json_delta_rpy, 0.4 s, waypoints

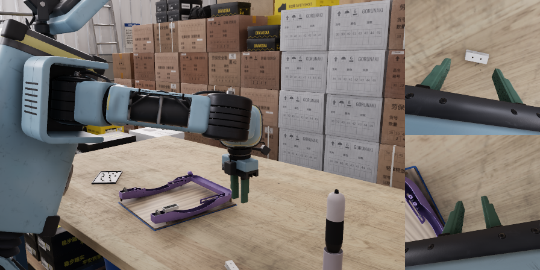R 490 -346 86, 0 0 -100, -16 -99 0, 32. L 365 554 55, 0 -2 -100, 62 79 -2, 76. Base. Camera -327 -1058 514, 67 71 -22, 72 -69 -2

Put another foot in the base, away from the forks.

{"right": {"position": {"x": 0.1, "y": -0.1, "z": -0.1}, "rotation": {"roll": 0.0, "pitch": -0.1, "yaw": 0.0}}, "left": {"position": {"x": -2.6, "y": 9.6, "z": -3.0}, "rotation": {"roll": 1.2, "pitch": 0.0, "yaw": 1.6}}}
